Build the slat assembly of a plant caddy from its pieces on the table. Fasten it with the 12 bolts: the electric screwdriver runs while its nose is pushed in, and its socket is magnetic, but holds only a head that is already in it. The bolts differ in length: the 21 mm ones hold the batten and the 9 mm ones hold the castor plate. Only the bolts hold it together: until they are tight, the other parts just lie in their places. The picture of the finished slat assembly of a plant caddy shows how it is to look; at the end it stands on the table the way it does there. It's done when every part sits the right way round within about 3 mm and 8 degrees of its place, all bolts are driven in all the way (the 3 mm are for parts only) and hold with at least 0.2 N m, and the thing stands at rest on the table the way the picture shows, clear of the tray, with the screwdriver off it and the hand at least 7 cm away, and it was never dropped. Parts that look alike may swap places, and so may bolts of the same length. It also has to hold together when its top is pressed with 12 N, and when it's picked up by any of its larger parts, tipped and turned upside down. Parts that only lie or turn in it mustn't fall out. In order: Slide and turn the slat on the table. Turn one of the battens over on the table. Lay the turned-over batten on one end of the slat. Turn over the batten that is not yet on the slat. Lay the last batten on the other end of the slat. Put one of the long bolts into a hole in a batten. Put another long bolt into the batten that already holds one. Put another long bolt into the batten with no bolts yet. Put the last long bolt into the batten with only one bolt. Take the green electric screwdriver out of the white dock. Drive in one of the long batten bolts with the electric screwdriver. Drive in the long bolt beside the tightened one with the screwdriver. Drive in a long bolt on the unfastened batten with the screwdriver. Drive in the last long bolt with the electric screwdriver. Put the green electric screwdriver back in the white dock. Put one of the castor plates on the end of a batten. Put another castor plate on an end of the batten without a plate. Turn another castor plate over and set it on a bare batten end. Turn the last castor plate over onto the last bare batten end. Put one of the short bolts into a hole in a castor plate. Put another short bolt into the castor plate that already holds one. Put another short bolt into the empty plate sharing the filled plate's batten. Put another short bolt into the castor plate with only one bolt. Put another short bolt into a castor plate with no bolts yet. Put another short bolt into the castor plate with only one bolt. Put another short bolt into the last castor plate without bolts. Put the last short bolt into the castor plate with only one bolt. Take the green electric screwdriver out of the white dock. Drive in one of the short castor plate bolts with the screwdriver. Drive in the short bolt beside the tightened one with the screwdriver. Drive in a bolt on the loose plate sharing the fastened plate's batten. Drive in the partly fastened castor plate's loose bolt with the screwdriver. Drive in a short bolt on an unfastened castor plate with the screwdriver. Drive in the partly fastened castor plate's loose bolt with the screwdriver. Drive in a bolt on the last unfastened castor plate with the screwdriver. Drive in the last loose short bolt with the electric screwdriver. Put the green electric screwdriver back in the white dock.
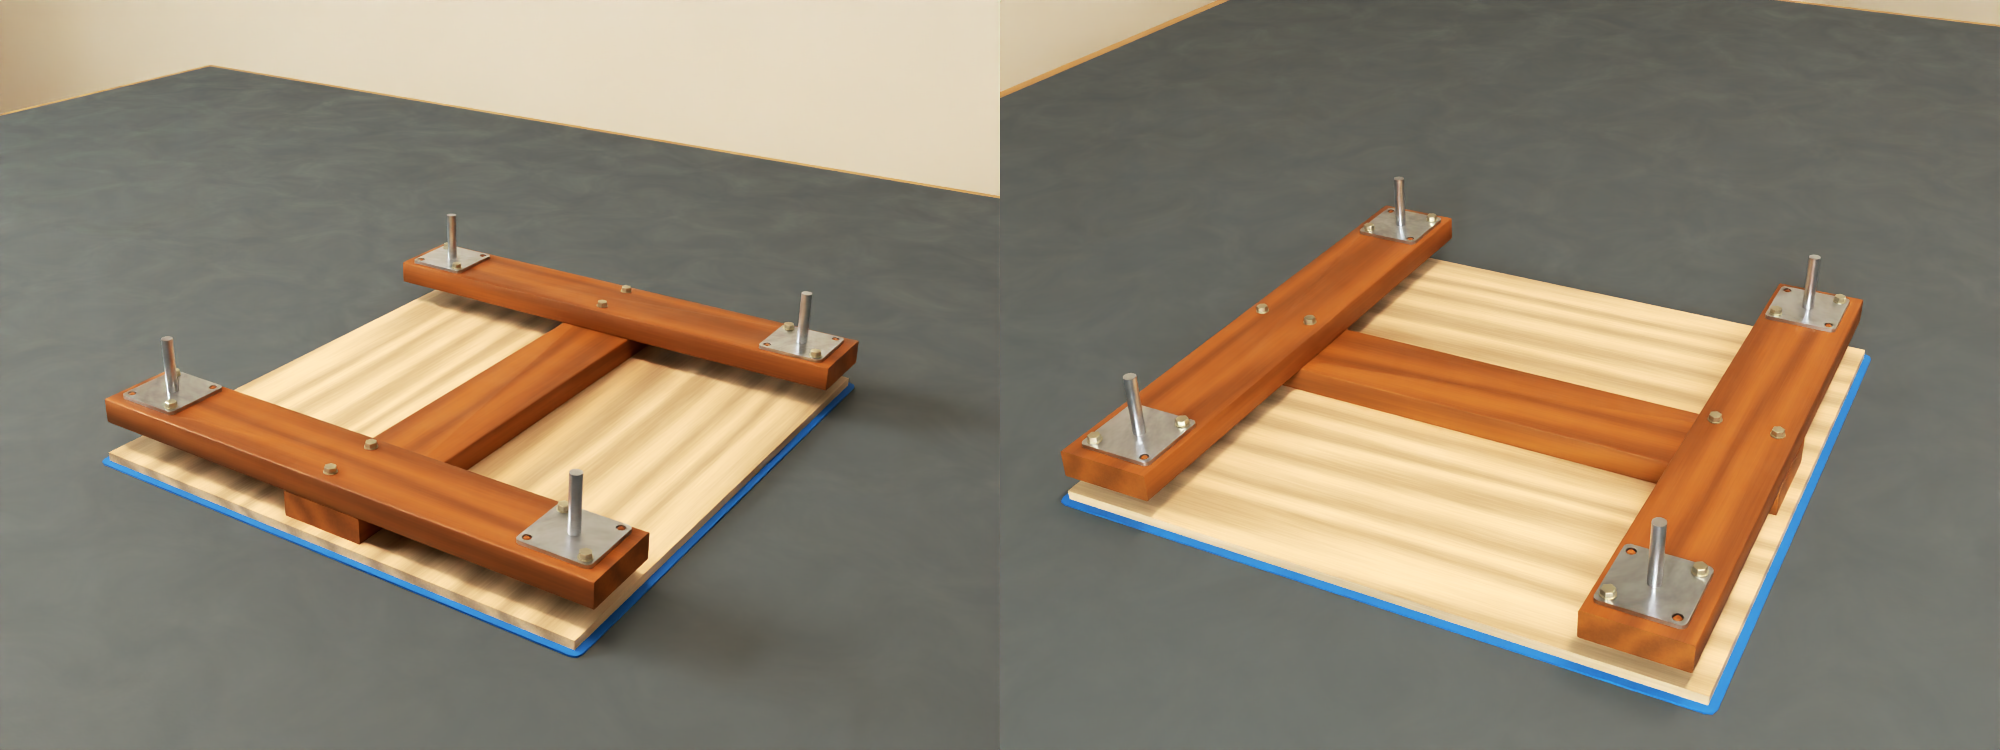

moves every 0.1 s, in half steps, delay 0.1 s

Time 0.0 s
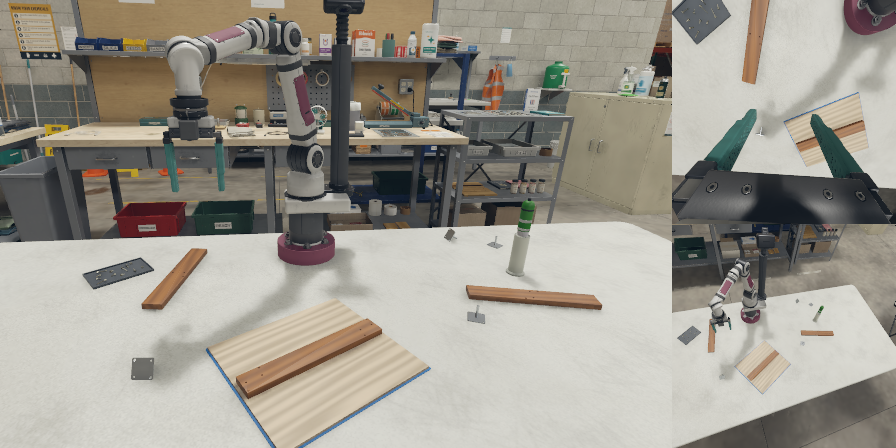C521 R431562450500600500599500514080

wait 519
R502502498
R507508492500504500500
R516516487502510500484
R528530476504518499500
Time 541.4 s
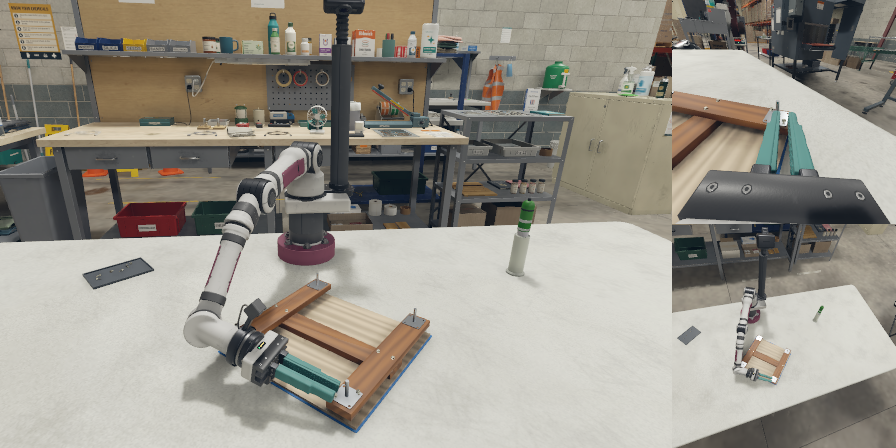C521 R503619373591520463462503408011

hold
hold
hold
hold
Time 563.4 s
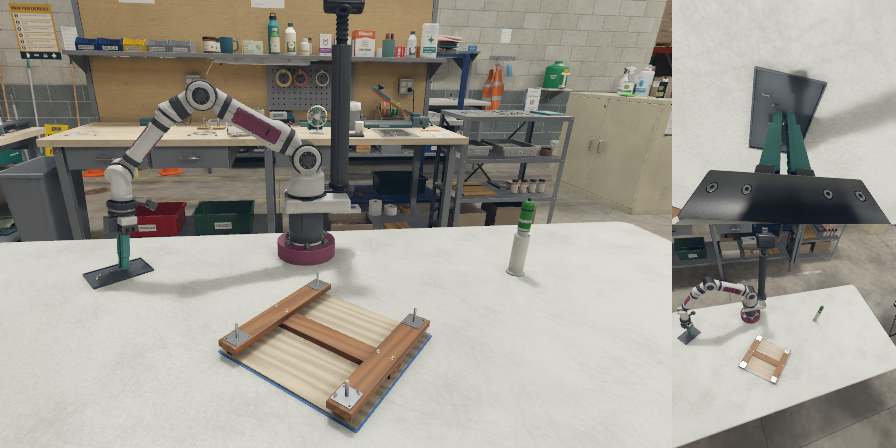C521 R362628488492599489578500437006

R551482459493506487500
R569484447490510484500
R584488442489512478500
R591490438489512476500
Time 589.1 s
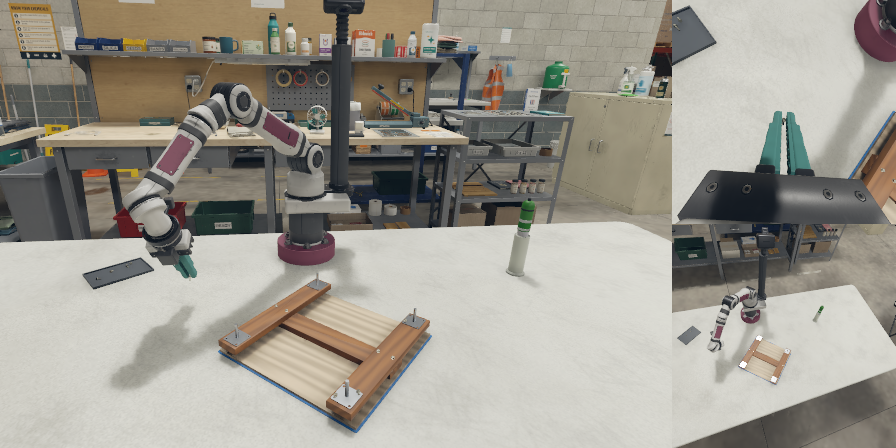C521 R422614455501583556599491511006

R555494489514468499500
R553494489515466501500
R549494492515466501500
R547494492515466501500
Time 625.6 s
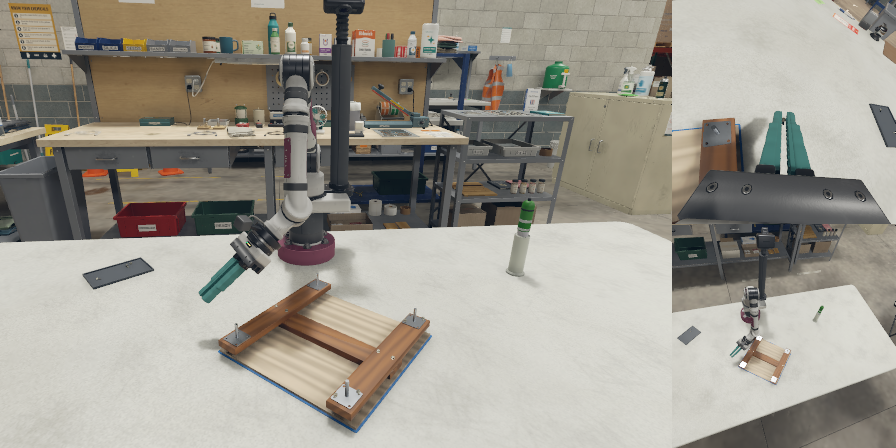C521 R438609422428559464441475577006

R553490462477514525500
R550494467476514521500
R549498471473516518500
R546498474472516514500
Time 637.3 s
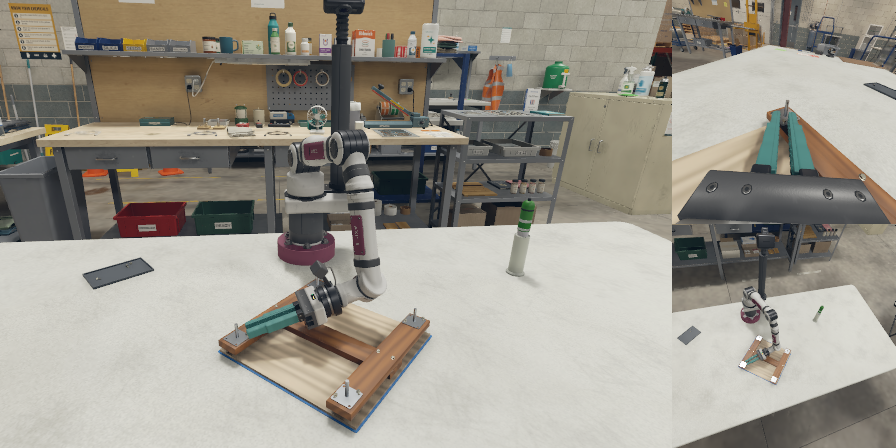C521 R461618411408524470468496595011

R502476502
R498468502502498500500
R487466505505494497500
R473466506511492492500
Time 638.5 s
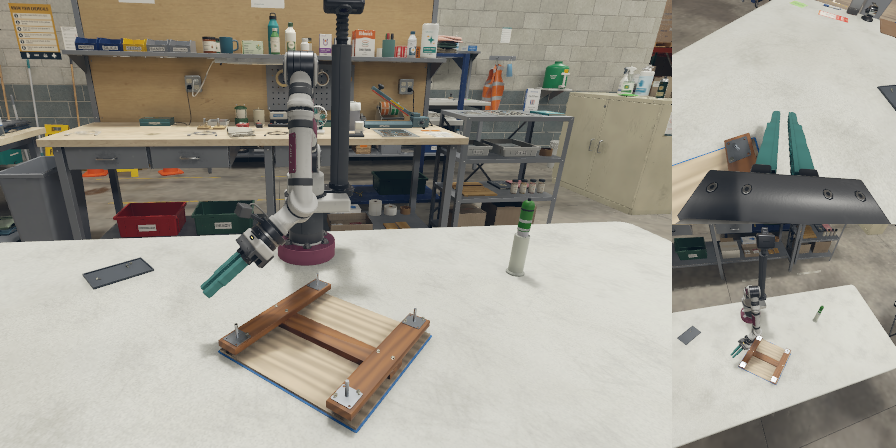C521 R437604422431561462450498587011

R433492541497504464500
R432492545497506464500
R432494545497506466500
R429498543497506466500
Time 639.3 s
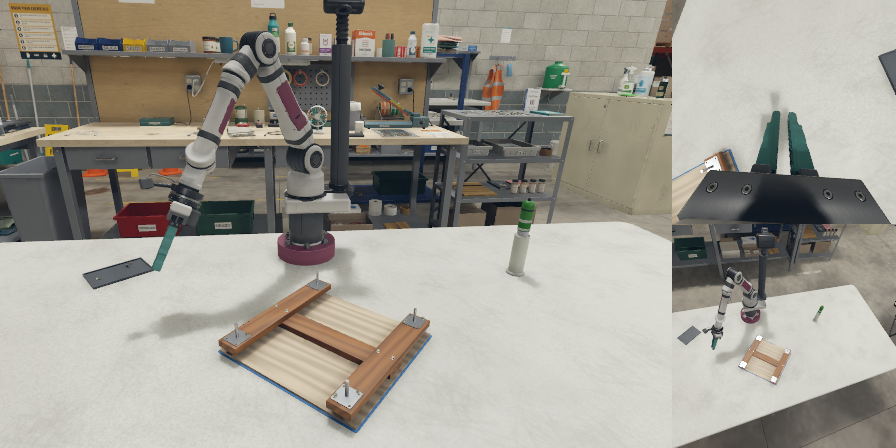C521 R405602441469586460463527589011

R416514548507498474500
R414516549508496478500
R415518551510492481500
R416520550511490485500
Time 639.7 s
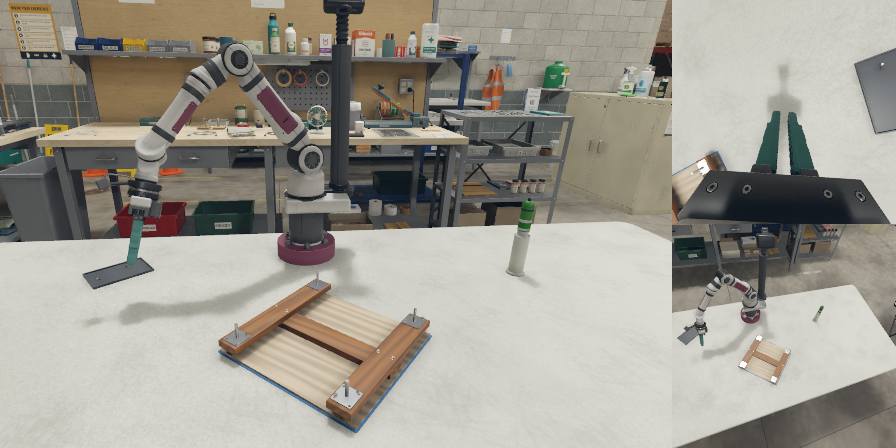C521 R387605452487592463465530589011

R417520552514490487500
R417520554516488490500
R416522556517488494500
R420524556518488496500
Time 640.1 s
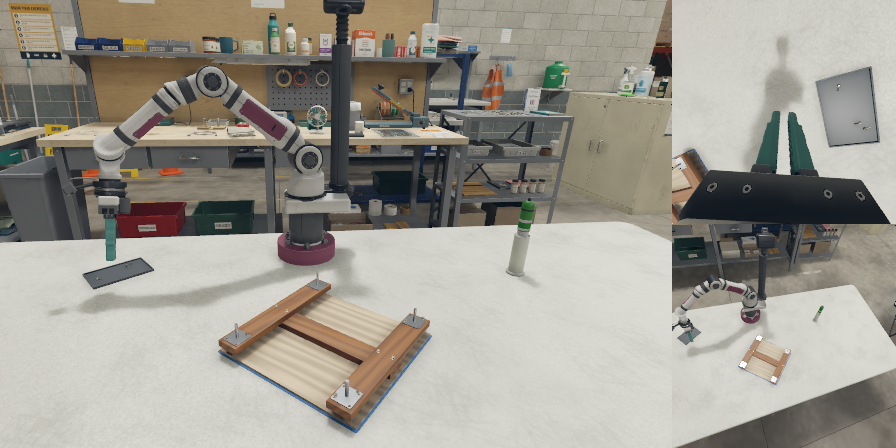C521 R366610466501597474460524588011

R429528554518490498500
R444536544517492503500
R461542529513494503500
R474544514509496502500
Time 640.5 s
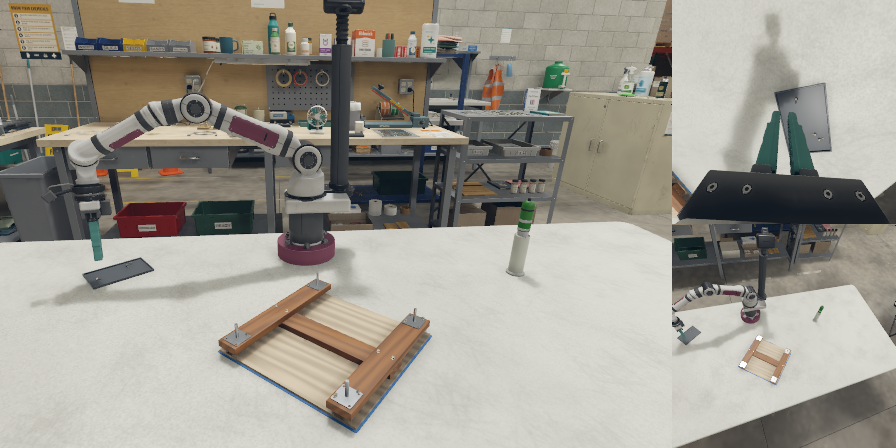C521 R354616476503599485455515588011

R487544505
R495538497
R501526494
R501514496
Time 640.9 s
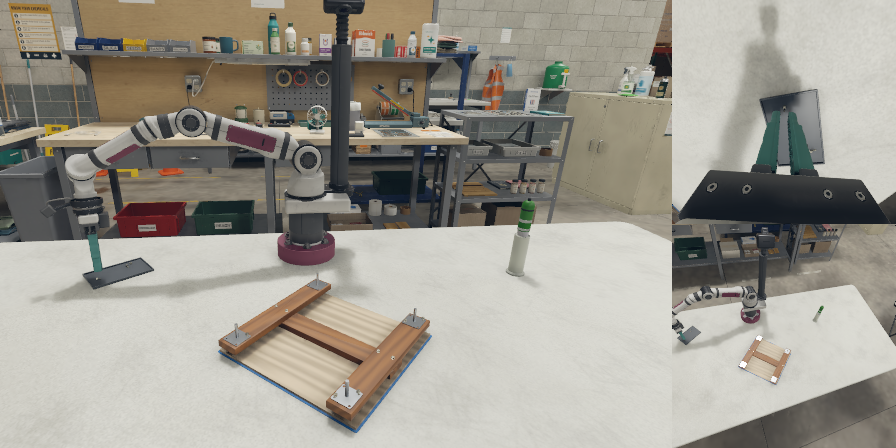C521 R352624477503599488454512588011

R500508498
hold
hold
hold
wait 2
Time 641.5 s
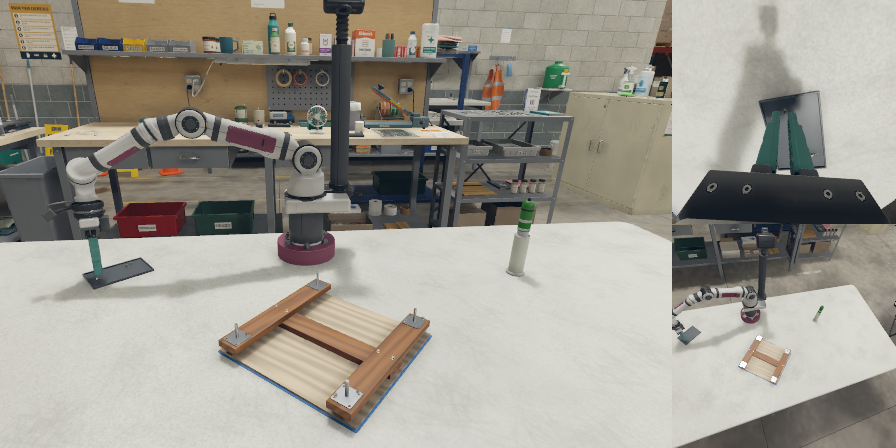C521 R352626477503599488454512588011

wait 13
R498500498
R493504495
R491508494
R491512494
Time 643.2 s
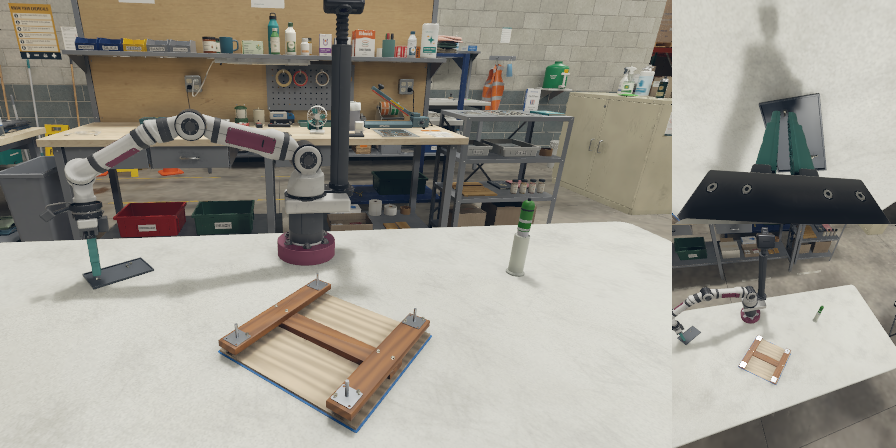C521 R351626476503599488454512588011

R491514496
R494514499
R498512500
R500508498
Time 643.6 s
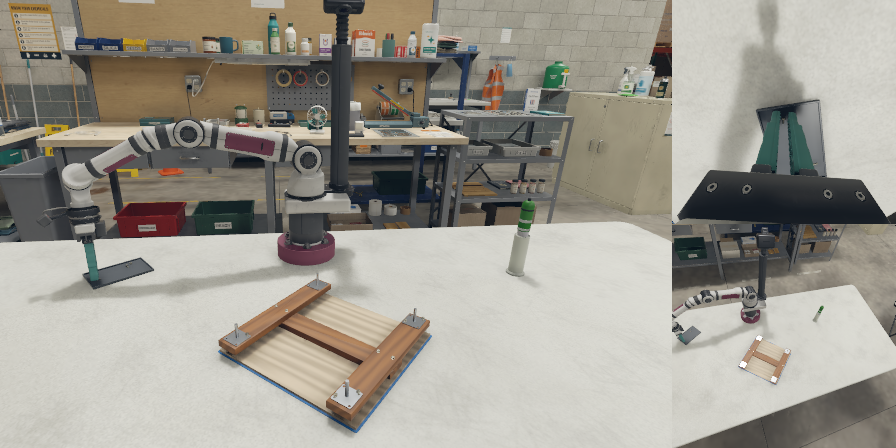C521 R350629476503599488454512588011

hold
hold
R500502500
R500502500500500500489
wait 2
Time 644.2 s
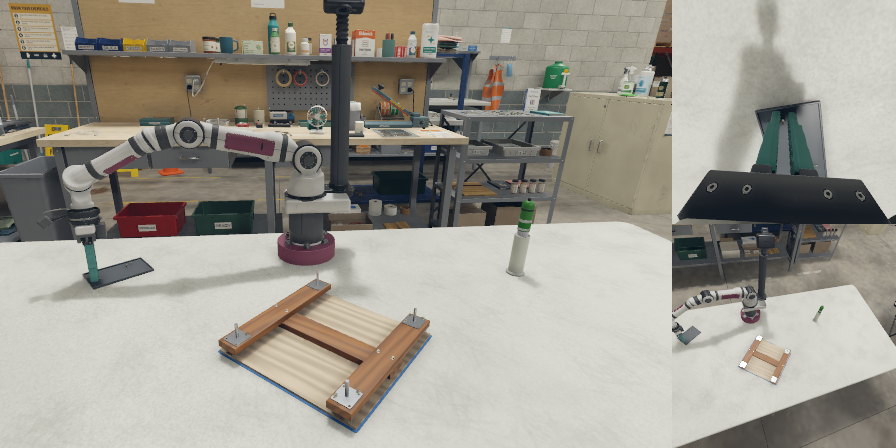C521 R350630476503599488454512588011

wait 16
R500502500
R500498500
R502492500
R504484497498498500500
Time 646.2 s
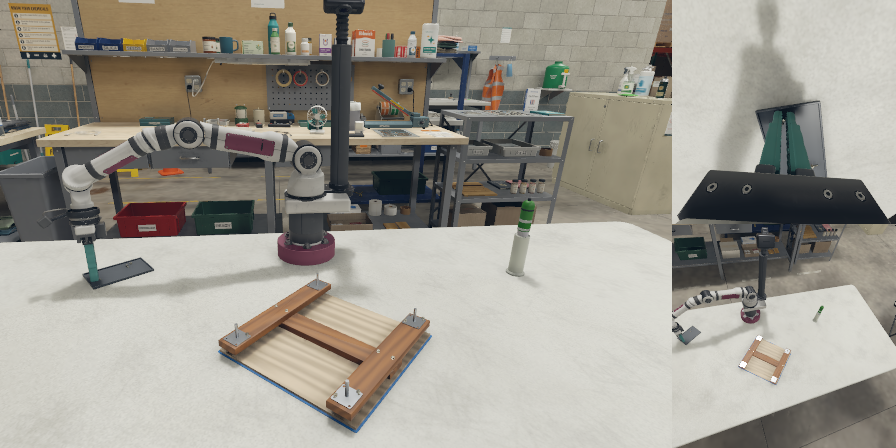C521 R350630475503599488454512588006

R511482492497494496500
R523482483496488493500
R535484472492482491500
R546490464490476490500
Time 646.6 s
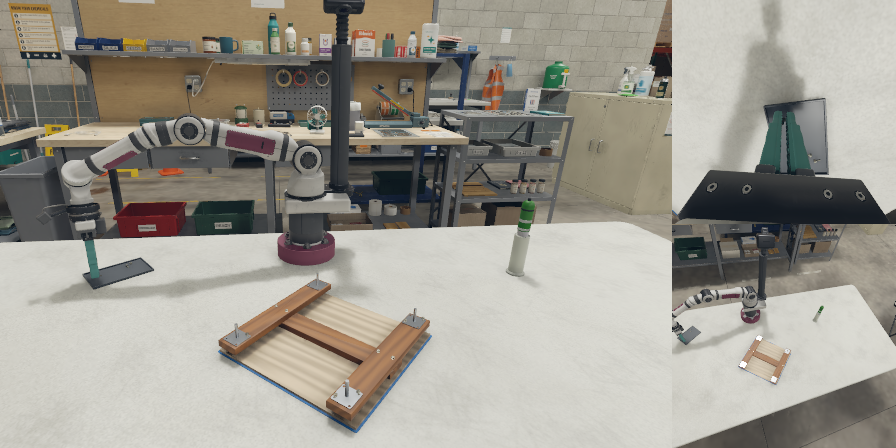C521 R352626473505599486450514585006

R555492458487470488500
R560492455485468487500
R560494457483468487500
R559494459483468487500
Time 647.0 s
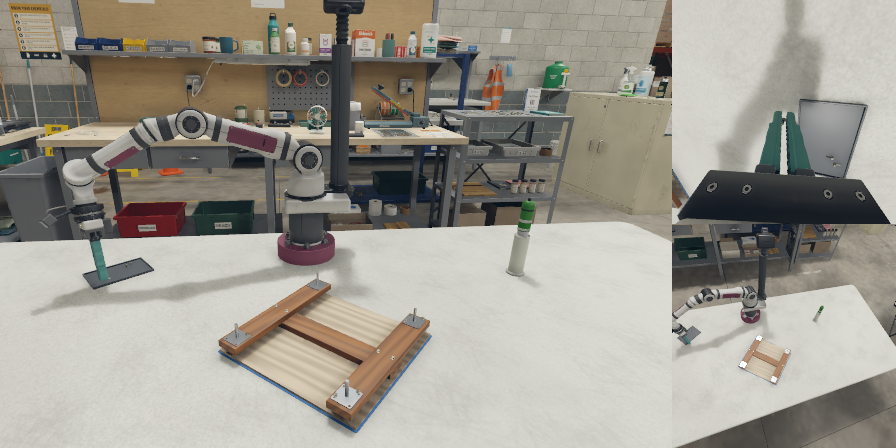C521 R363624465516597480435525571006

R559494459481468488500
R561496461481468488500
R561496461479470488500
R560494463477470488500
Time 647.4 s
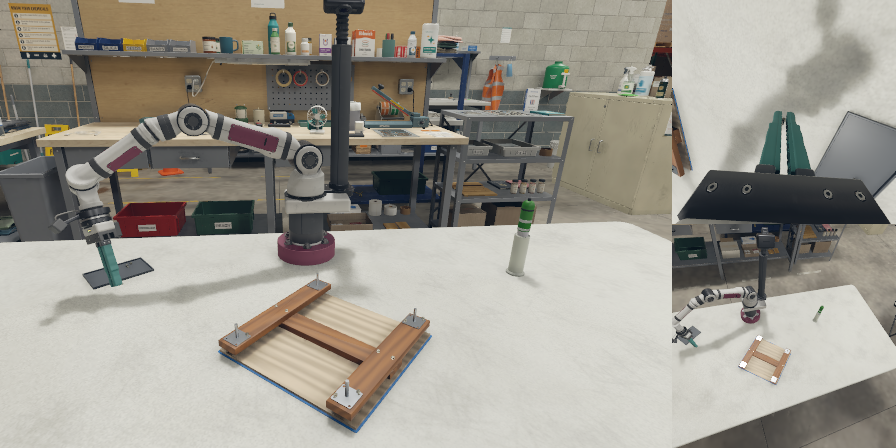C521 R376623456529592473423539550006

R560492465477470488500
R562492463477472488500
R560492463476472491500
R558490465474472491500
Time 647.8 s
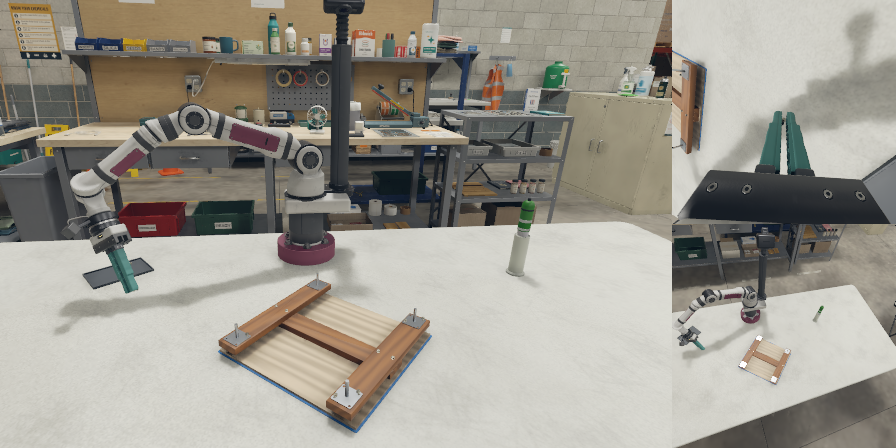C521 R389621448542584467418551525006

R558490465472474492500
R556492466472474492500
R554492466472476494500
R554492464470476494500
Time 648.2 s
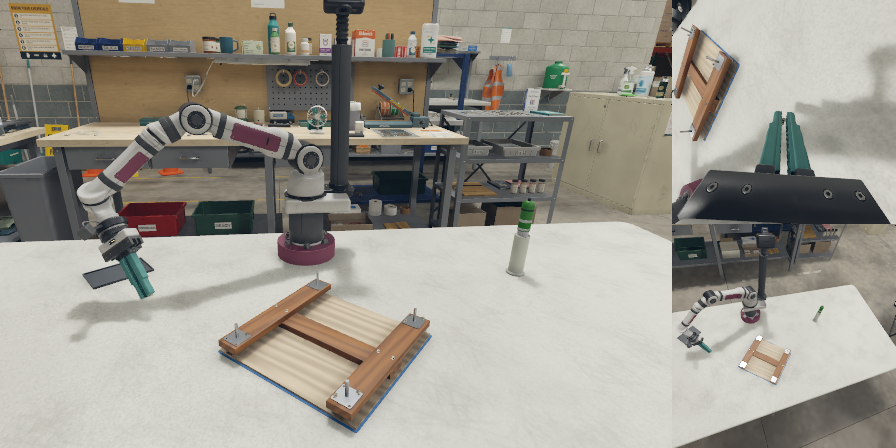C521 R401619440553575461418557498006

R554492464468476494500
R552492467468478494500
R550492465468480494500
R550492465469480496500
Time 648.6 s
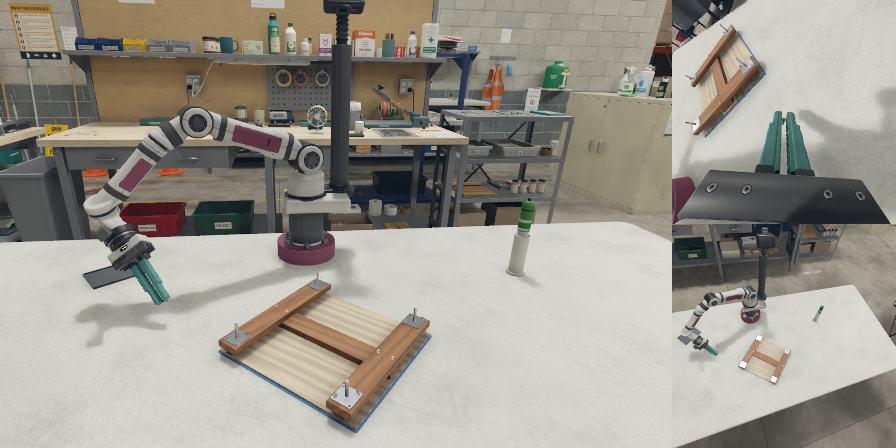C521 R413618432563563455423556471006

R552492465467480497500
R550492467467482497500
R550492467467482499500
R551492469465484499500
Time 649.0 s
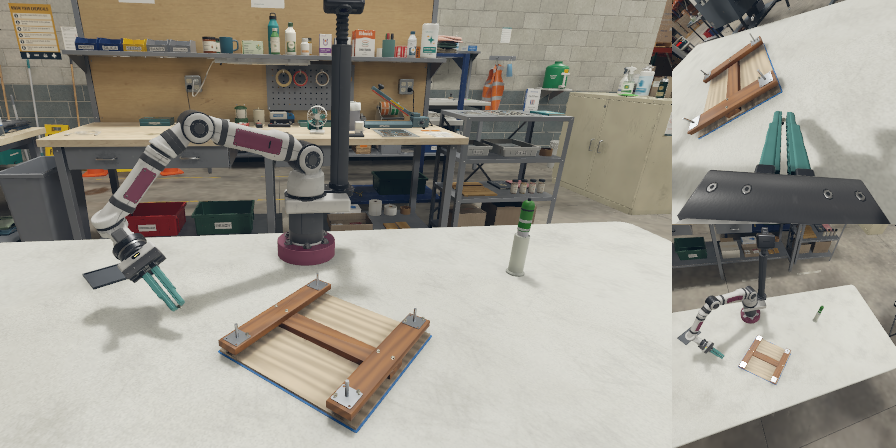C521 R424616425571551452430548447006

R551492469465484499500
R549492469465484499500
R551492469465486501500
R553490469464488501500
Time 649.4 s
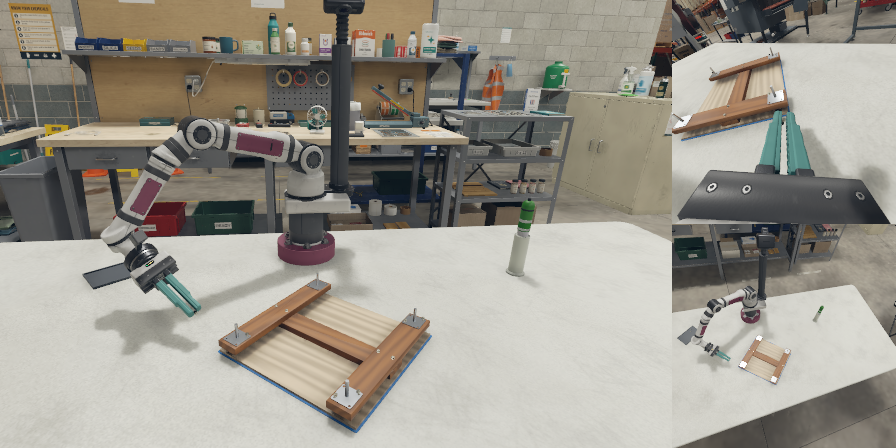C521 R435614418577538450438531428006

R553490469465490501500
R549494471467490501500
R542500477471492500500
R531508483478494501500
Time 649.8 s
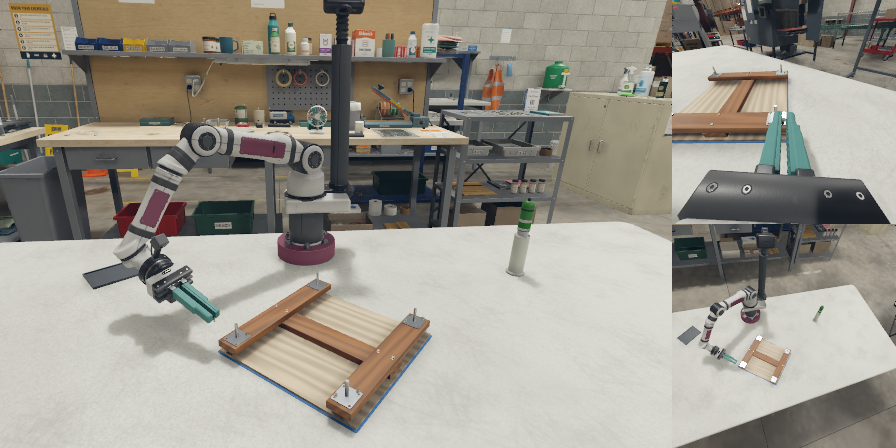C521 R446612411581526448444510418006

R520516490486496501500
R509520494
R504518497498500500500
R502514500
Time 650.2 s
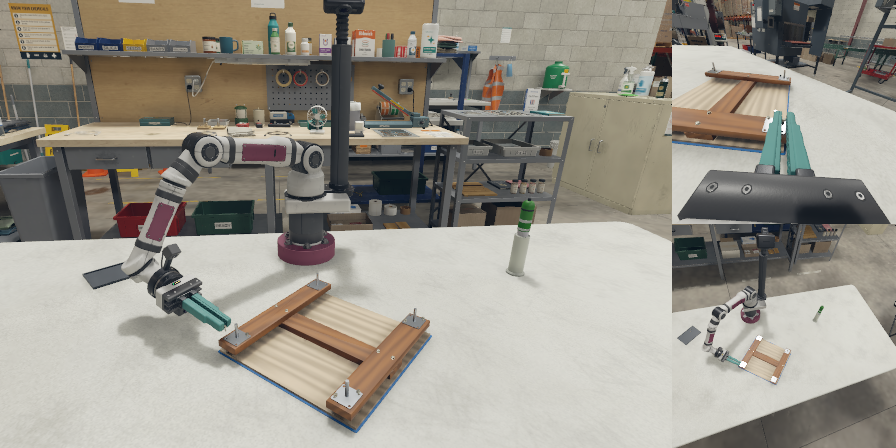C521 R451616408583520448447500415006

R500508500
hold
hold
R500500500
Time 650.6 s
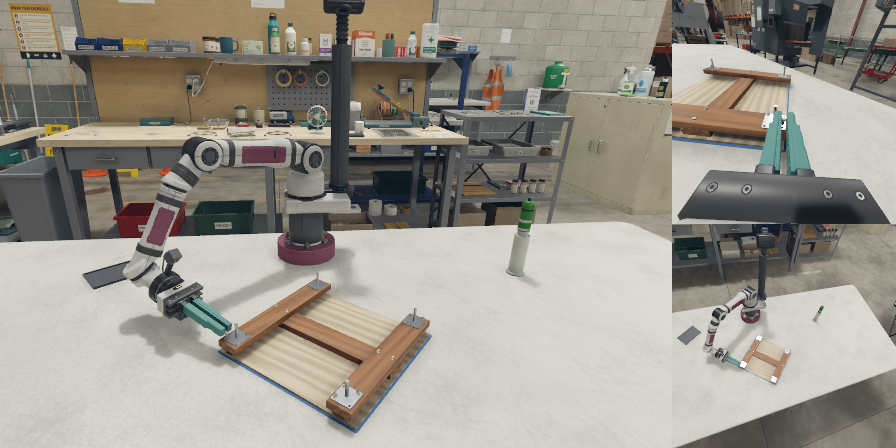C521 R451617408583521448447500415006

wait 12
R500506500
R498512500
R498510500
R500508502
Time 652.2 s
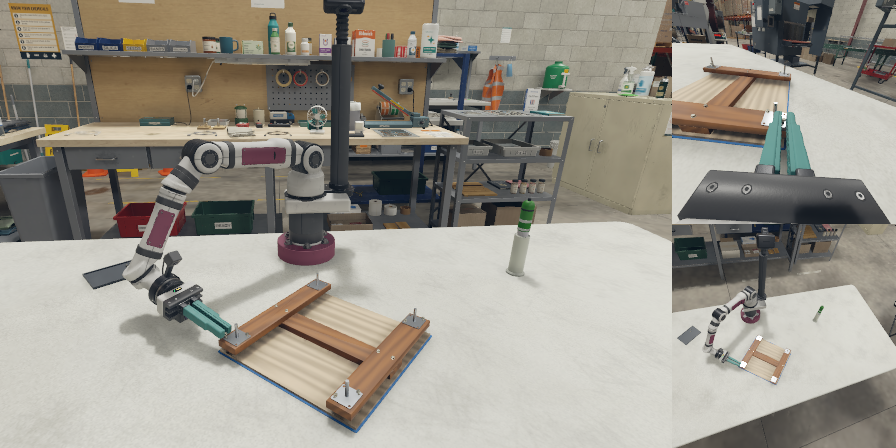C521 R451619408583520448447500415006

hold
hold
hold
hold
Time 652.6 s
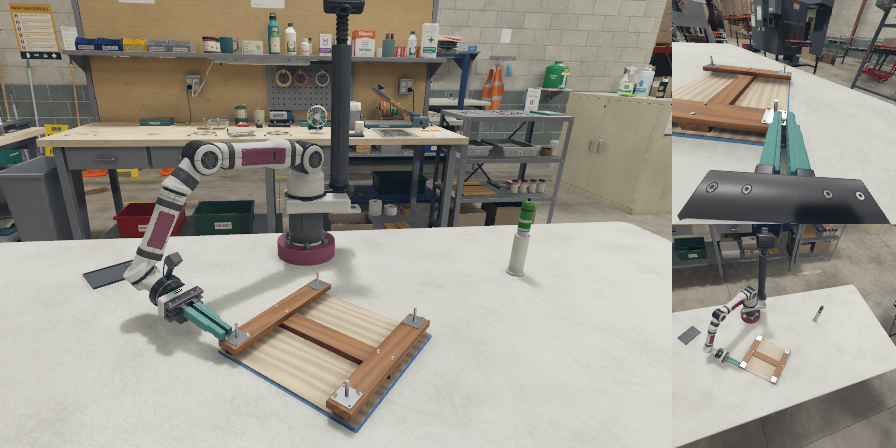C521 R451619409583521448447500415006

R500500500500500500515
R500500500500500500504
hold
hold
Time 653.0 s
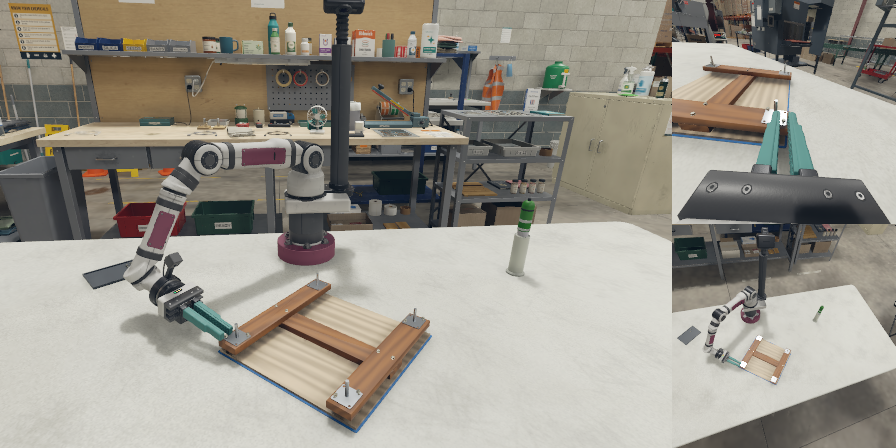C521 R451619409583521448447500415017

hold
hold
hold
hold
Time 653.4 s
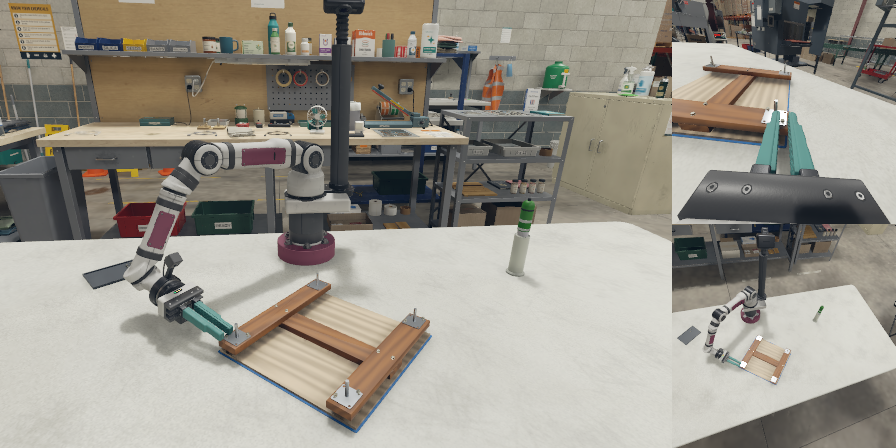C521 R451619409583521448447500415010

hold
hold
hold
hold
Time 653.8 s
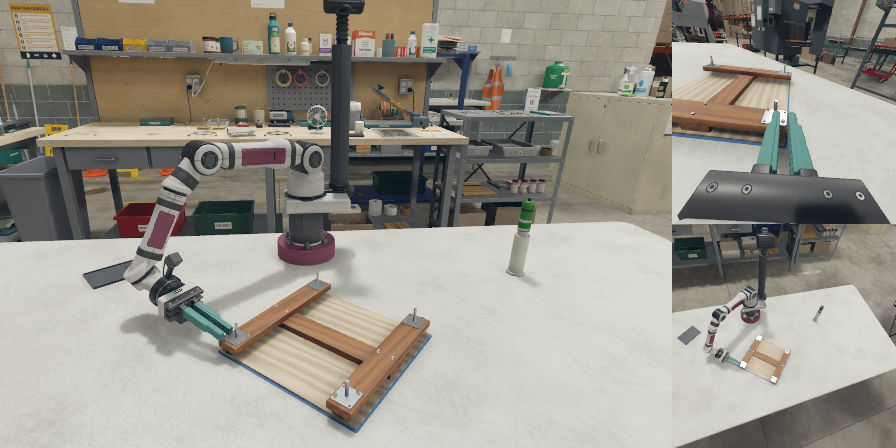C521 R451619409583521448447500415010

hold
hold
hold
hold
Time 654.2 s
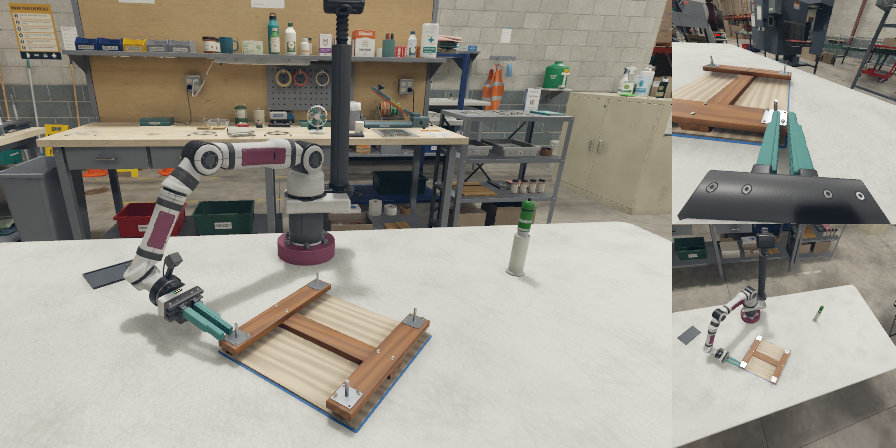C521 R451619409583521448447500415010

hold
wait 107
R500498500
R498494500
R496490501
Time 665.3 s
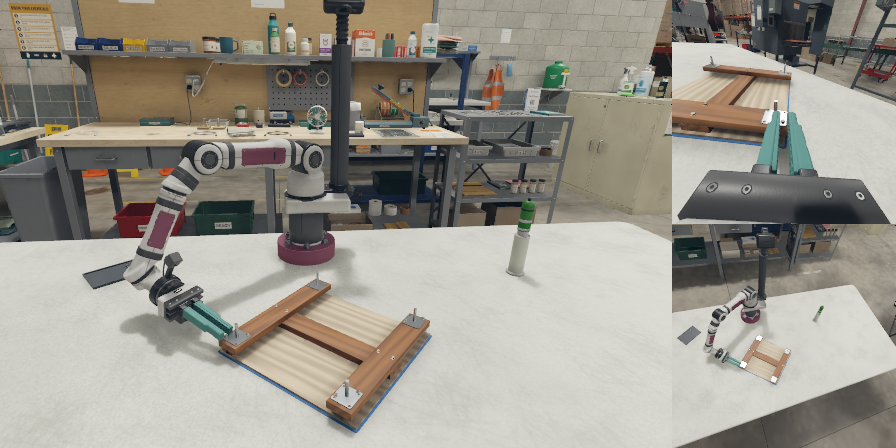C521 R451619409583521448447500415010

R493486504
R489486506502506498490
R483490508507514494500
R477494509513522493500
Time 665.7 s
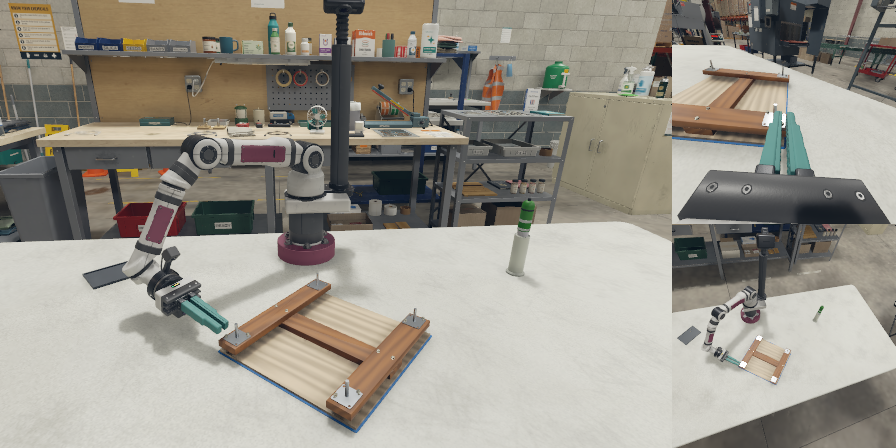C521 R449616410580520444443503418000

R473498510517528492500
R472502512517530492500
R470502514519530492500
R468502515519532494500
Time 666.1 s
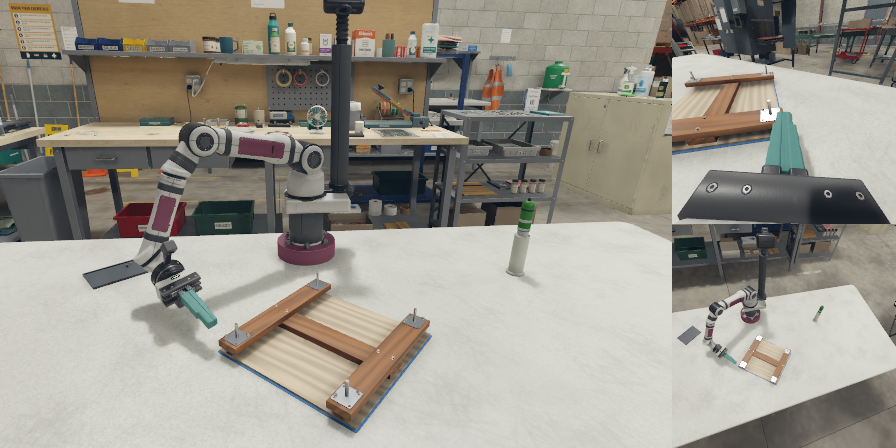C521 R443616412570523432428515432000

R469504517520532496500
R470506521520530496500
R468504521520530496500
R468504521520532498500
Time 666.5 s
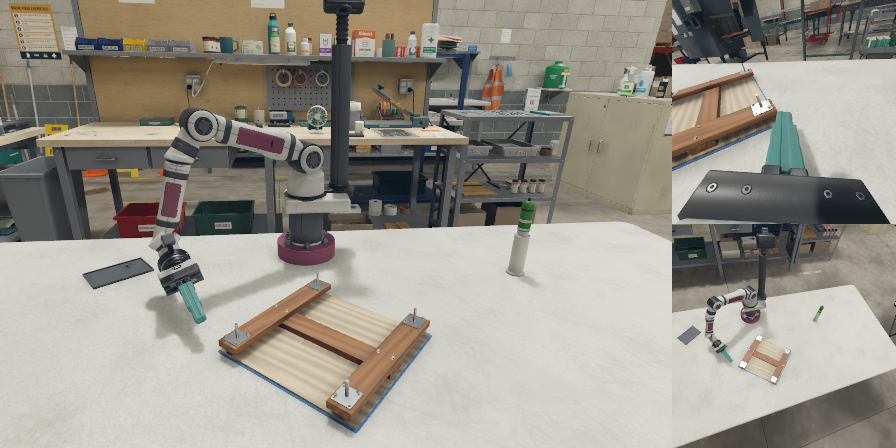C521 R436617416553532421415526454000

R466504523520530500500
R464504524521530502500
R463504526523530503500
R461504529523530503500
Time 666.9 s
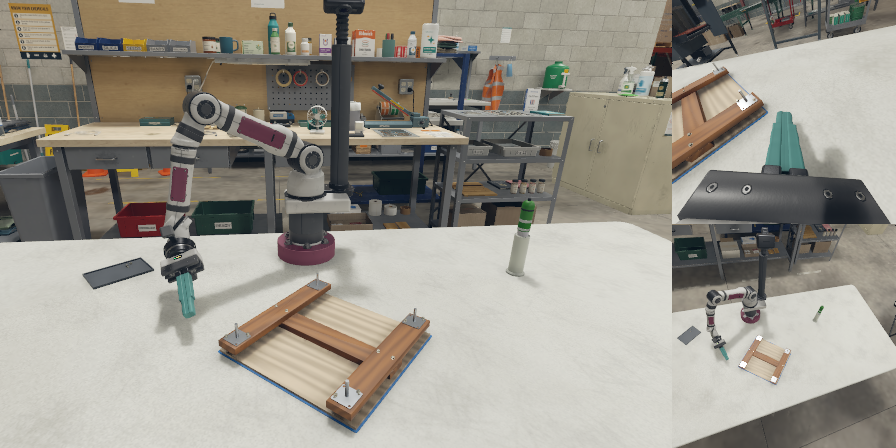C521 R429618422533544417407531480000

R461506531523530503500
R462506532524528505500
R460504533524528507500
R458504535524528507500
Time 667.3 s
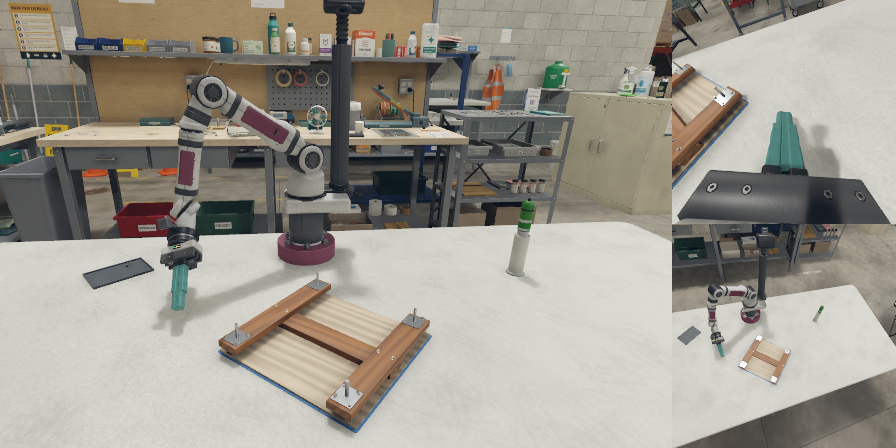C521 R420619429513559420405530506000

R457504538524528507500
R457506540526528509500
R457506540526528509500
R457504538524530507500
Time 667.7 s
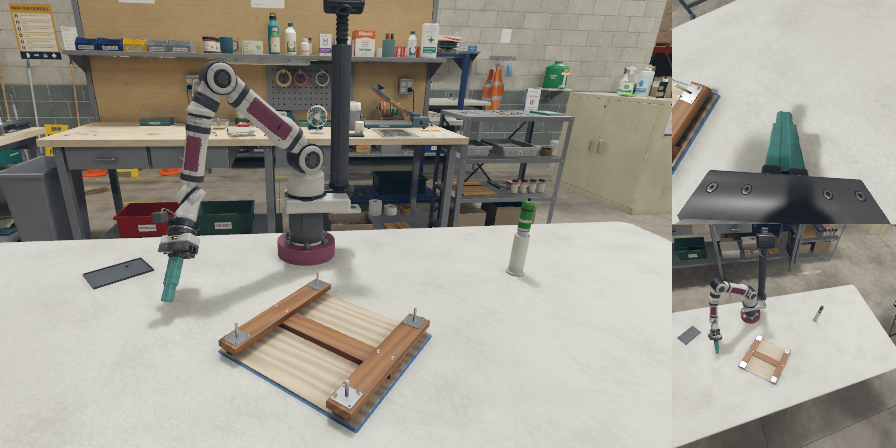C521 R411620438494573432407521531000

R457504540524530505500
R457504540526530505500
R455502540526530505500
R455500540523530503500
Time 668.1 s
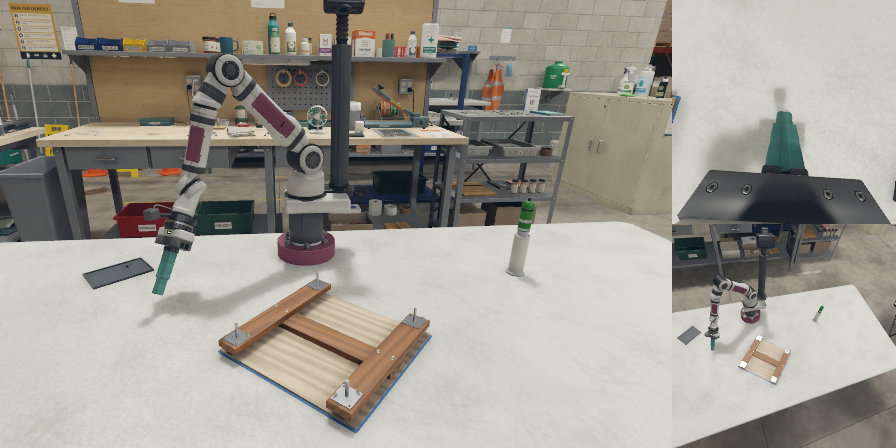C521 R401621448476584451418509556000

R455500540523532501500
R453500540523532501500
R451498541520532500500
R451498541518534498500
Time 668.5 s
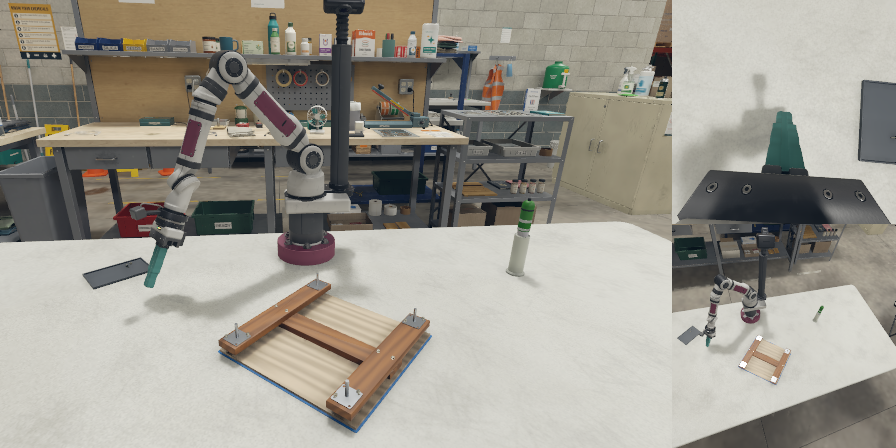C521 R393622456468590469431501572000

R451498541518534496500
R451498541515534495500
R453496540513536493500
R455496540511536492500
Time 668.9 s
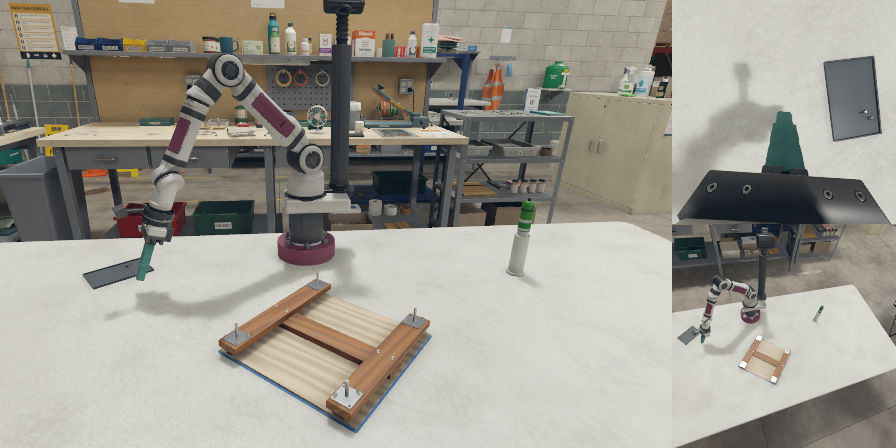C521 R382622466467594490454494589000

R455498540509536492500
R457500538506536491500
R459498539506536491500
R459498539504536489500
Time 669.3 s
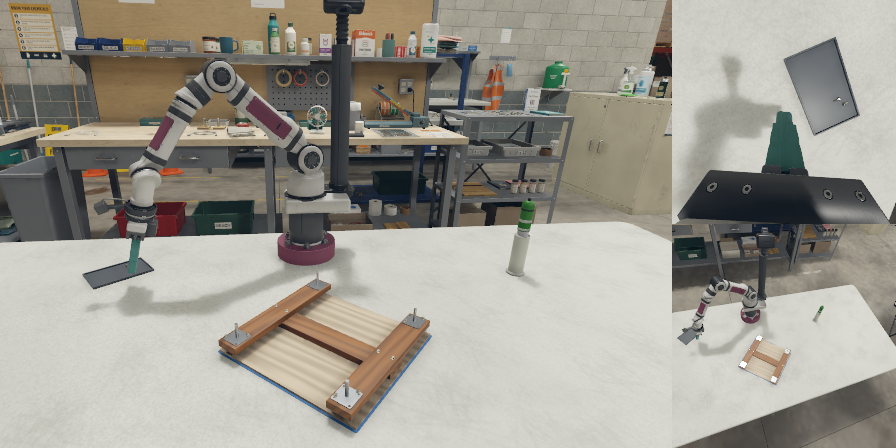C521 R375622474474596501476492597000

R461500537502536489500
R463502536498536490500
R465504536496534489500
R467504536496534489500
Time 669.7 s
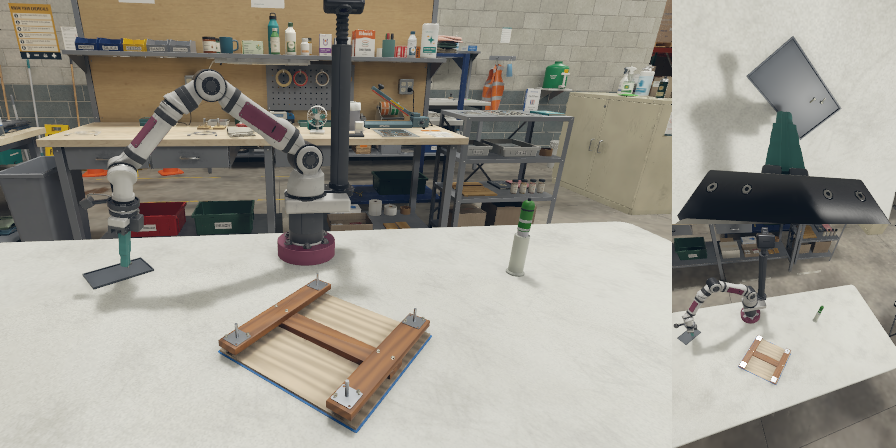C521 R366622483486599507505494600000

R467502538496534489500
R467502538491534488500
R470502535489532488500
R476506530492526491500
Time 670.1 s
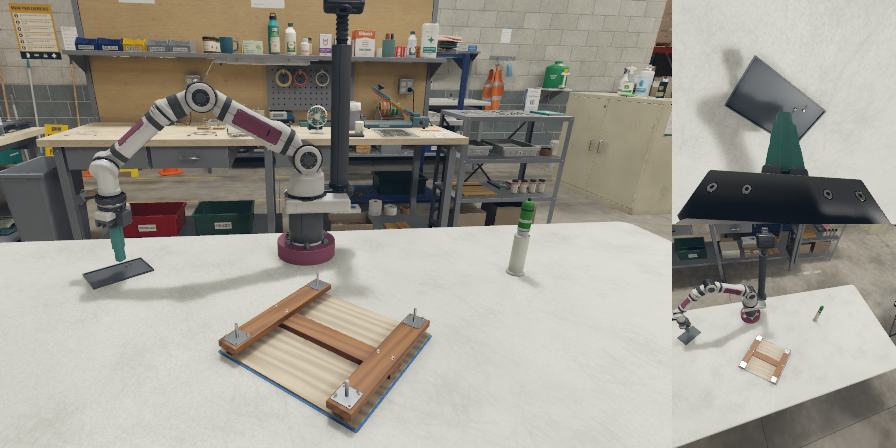C521 R360622490496600504527498596000

R482514520495516495500
R490522510498508498500
R497526505498504500500
R500524500
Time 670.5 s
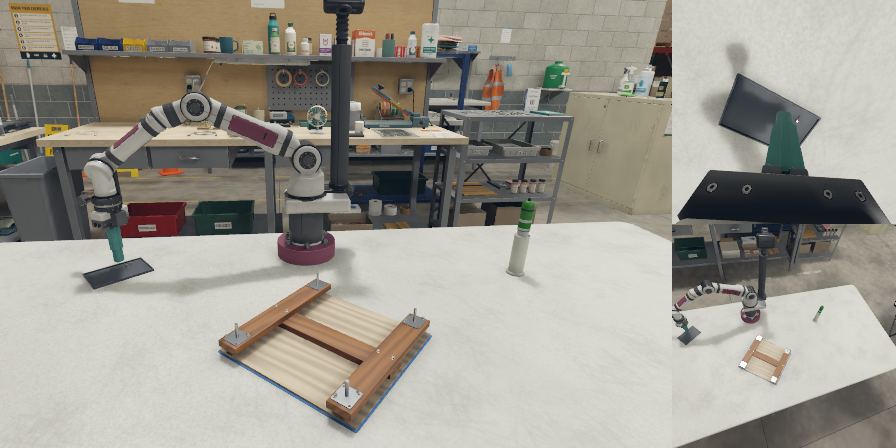C521 R356626494500600500537500593000

R502520500
R504512497
R507504496
R509500496
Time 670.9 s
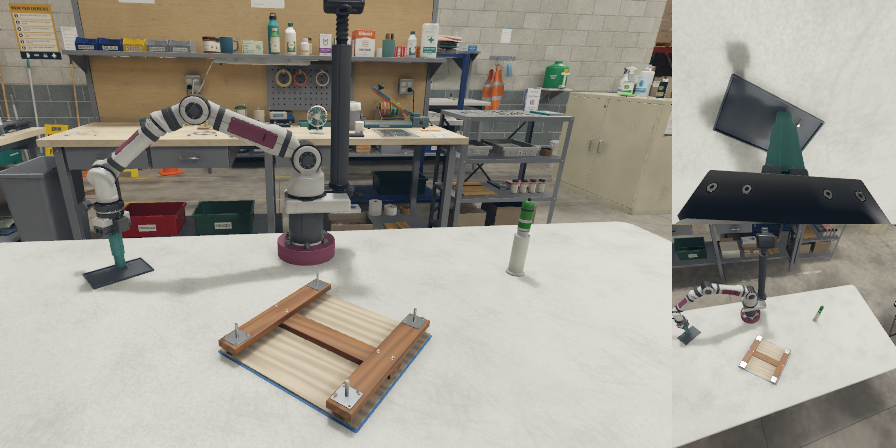C521 R357630494500600500538500593000

R509500496
R511500496
R511500496
R509502494
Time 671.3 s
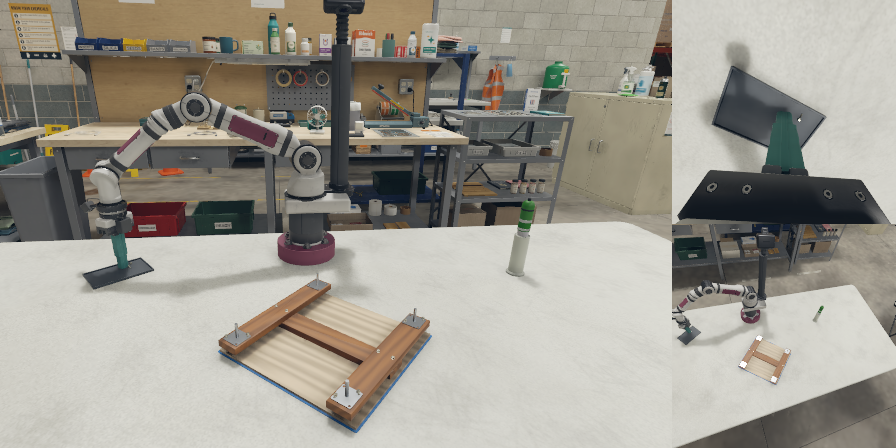C521 R360630493500600500538500593000

R507502494
hold
R502500500
hold
